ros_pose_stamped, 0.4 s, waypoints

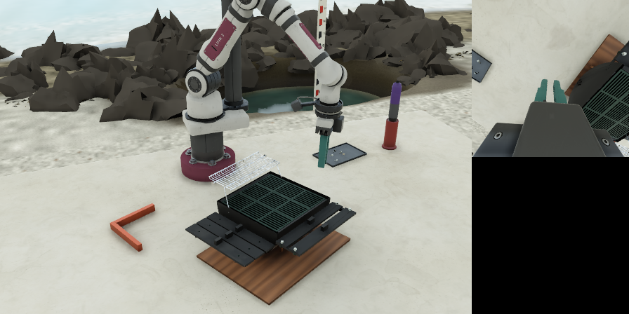R 283 248 125, -4 -3 -100, 78 -62 -1, 12. Camera 1349 -300 773, -85 24 -47, 29 96 -3
pose: {position: {x: 0.2827, y: 0.2485, z: 0.1249}, orientation: {x: 0.900, y: 0.436, z: -0.022, w: 0.005}}
gripper: {position: 0.0121}

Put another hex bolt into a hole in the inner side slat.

pose: {position: {x: 0.2355, y: 0.2818, z: 0.1152}, orientation: {x: 0.698, y: 0.716, z: -0.026, w: -0.005}}
